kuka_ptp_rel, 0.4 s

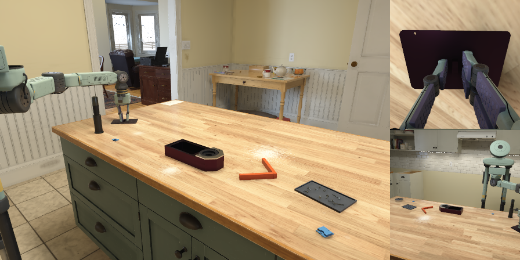R joints -51 90 92 58 88 88 127, 839 254 782, 0 0 -100, -73 68 0, 22. Torso joints 619. Base. Camera -9 -1104 1222, 70 64 -32, 68 -74 -1

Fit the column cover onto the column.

PTP_REL {A1 0.02, A2 -0.01, A3 0.01, A4 -0.05, A5 0.00, A6 -0.02, A7 0.03}
GRIP(0.0)
